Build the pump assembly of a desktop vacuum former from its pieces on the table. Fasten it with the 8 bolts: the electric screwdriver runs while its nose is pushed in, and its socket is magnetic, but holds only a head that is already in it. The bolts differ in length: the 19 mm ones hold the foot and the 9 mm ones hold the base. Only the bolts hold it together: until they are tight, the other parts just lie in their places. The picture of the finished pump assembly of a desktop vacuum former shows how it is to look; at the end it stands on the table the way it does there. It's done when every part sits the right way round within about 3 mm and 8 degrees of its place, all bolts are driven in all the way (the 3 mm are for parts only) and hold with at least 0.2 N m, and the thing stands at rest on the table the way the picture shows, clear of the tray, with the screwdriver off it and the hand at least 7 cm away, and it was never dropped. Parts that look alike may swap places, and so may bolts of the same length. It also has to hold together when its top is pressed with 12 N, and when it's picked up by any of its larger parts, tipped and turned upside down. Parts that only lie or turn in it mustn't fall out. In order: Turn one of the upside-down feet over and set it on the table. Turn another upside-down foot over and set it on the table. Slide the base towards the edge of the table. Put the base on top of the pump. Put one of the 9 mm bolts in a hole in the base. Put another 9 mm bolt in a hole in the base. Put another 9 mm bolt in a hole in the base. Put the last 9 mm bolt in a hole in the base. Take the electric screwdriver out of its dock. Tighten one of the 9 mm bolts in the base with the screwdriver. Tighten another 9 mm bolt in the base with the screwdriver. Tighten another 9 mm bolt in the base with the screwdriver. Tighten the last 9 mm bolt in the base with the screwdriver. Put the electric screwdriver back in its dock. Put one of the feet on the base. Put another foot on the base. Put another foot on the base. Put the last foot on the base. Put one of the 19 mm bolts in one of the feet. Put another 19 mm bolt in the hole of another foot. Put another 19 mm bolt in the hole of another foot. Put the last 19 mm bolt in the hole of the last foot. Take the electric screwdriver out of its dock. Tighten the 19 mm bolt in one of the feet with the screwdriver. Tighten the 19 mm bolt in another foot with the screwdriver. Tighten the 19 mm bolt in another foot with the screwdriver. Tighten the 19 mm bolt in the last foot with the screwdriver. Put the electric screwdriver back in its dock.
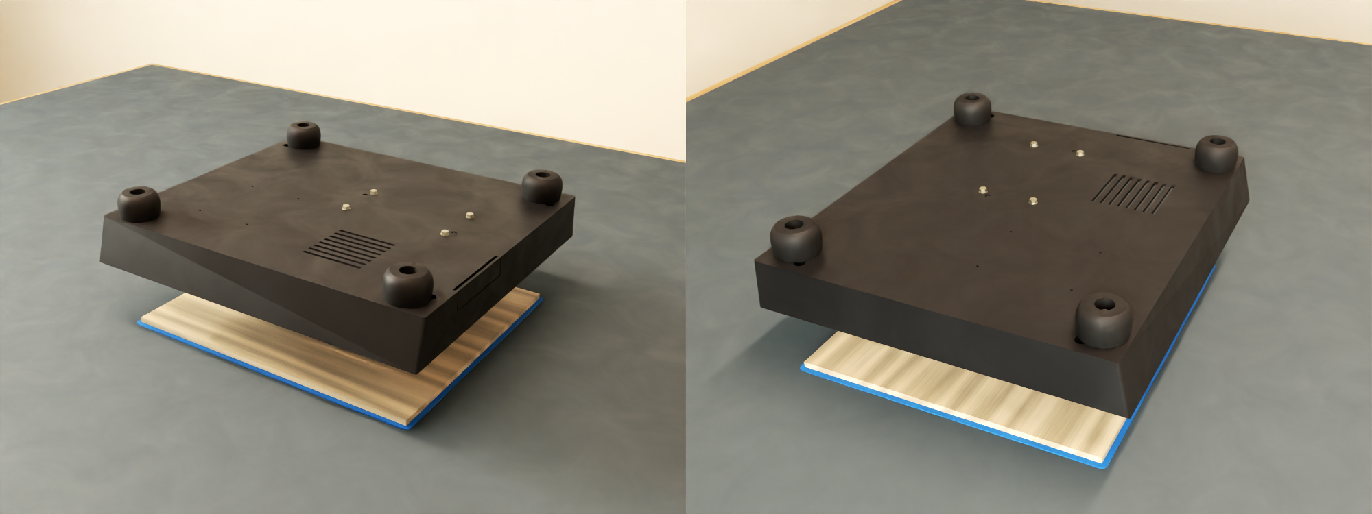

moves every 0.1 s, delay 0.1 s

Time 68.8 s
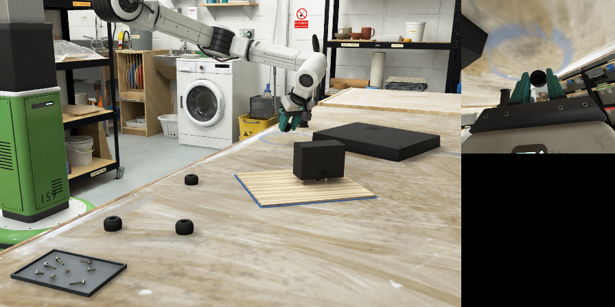C515 R545579643479584551408500462033e488509651

R490485447482512494500
R488487447482517496500
R486490446482520497500e489508508
R484492447483523498500
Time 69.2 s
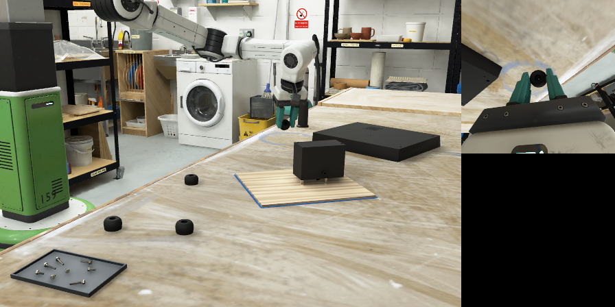C515 R540573618496596527401500484033e481511657

R482494448483525499500
R480495448484526501500e495511499
R479495449485526503500
R478496450486527504500
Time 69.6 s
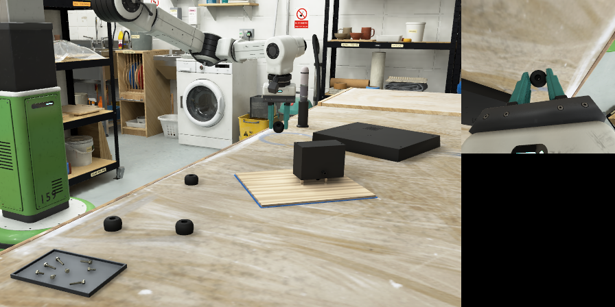C515 R532570596501600505402500521033e479515657

R476498451486527505500e503511490
R474499451487527506500
R473499451488527506500
R473499453490527507500e512509479
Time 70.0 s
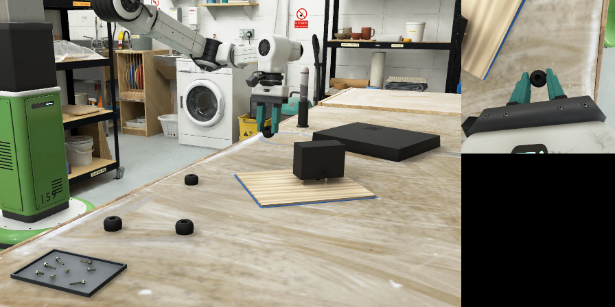C515 R521570575491599488418500557033e481520651

R473500454491526508500
R472502454492526509500
R471504454493526509500e519507466
R471505455494525509500
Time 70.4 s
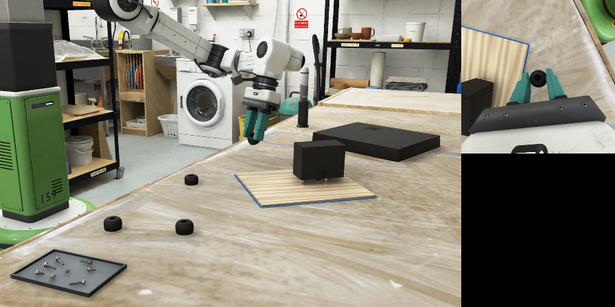C515 R510570556474595483446500584033e488523639

R470505456495525510500
R468506457496524510500
R469508457497523509500e516504453
R470510457498522509500
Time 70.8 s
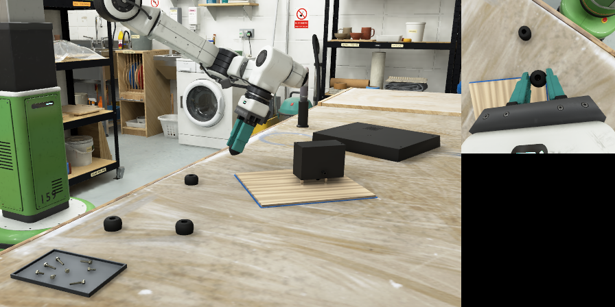C515 R497573537455589490478500598033e495526621

R470511457499520510500
R468512458499518510500
R467513459499516509500
R467515460500513509500e497505448
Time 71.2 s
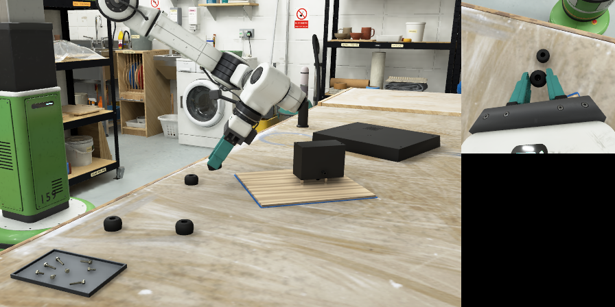C515 R484578520442581504506500600033e498529598

R470517463501507509500
R476517470501502508500
R485516482500499506500
R494514493500499503500
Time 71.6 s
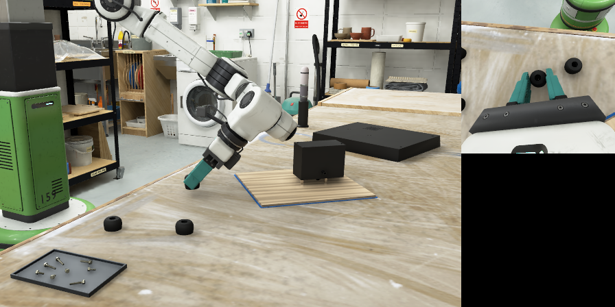C515 R473586507433574509512500599033e494532582

R499509498
R500505499
R500502500
hold
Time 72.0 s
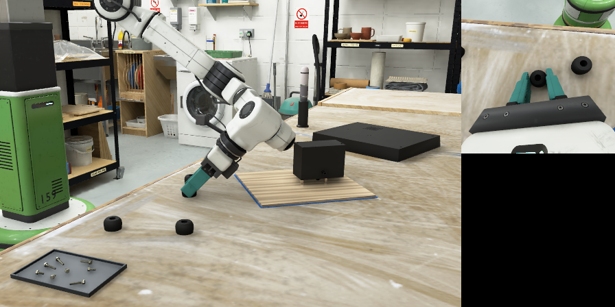C515 R473588507432573508512500599034e493533581

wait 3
R500502500500500500514
R500501500
hold
hold
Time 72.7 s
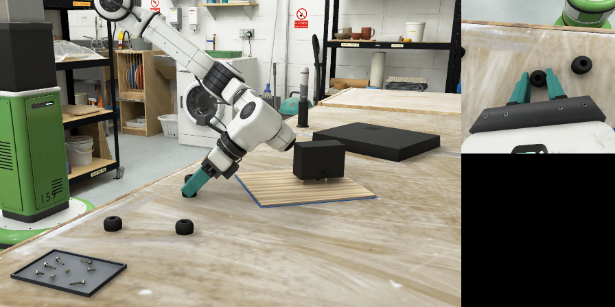C515 R473588507432573508512500599043e493534581

hold
hold
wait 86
R500498500500500500540
R502492500500500500540
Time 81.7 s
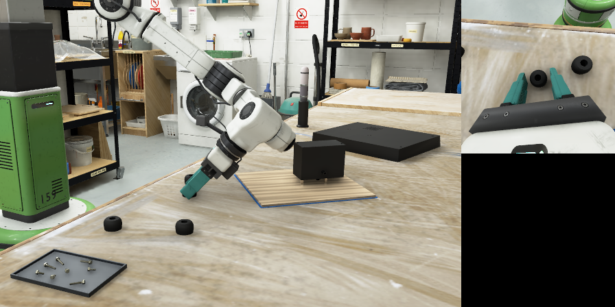C515 R473588507432573508512500599047e493534581

R506484500500499499540
R515476505500493494540
R525471512499486488539e514485535
R536475523500480481500
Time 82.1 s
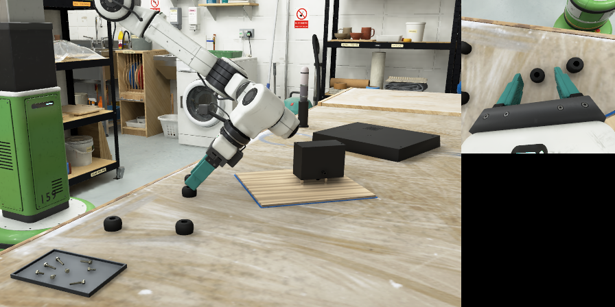C515 R478581508436577504505500600069e495532584

R541483531502476478500
R542489536504474476500
R542493539507473475500e504482549
R540498542510473475500
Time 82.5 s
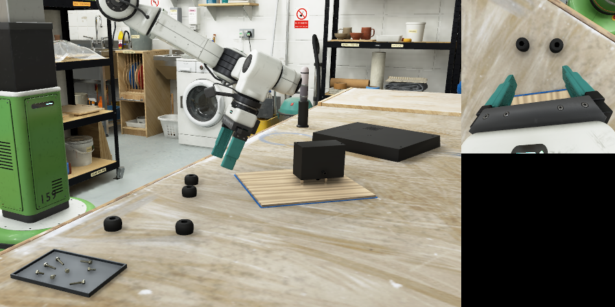C515 R495574521466594490470500596094e499525606

R539501543512474476500
R533504542514477477500e504481521
R527505539515480479500
R517505529513487484500
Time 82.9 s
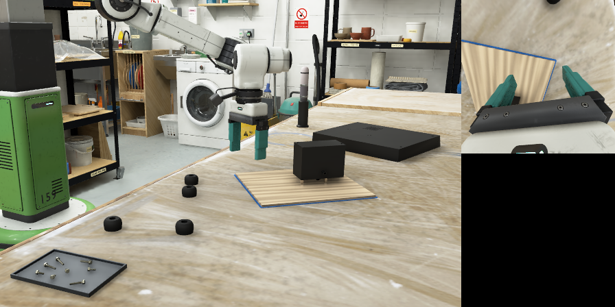C515 R510575539502600501438500579094e500517620

R509504518510494489500
R503502508506498494500
hold
hold
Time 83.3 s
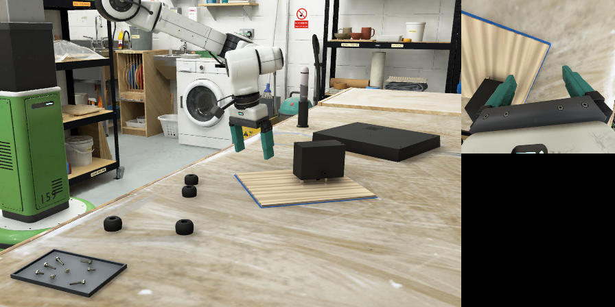C515 R513576546516598514431501573094e502514620

R500500500
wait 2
B501504500
B503510500
B506518500
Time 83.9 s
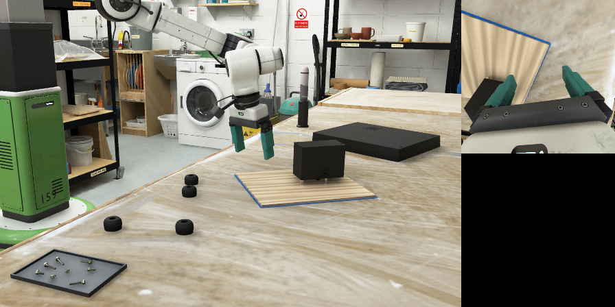C515 R514577547516598514431500573094e503514622

B508525500
B510532500
B513540500
B515546500
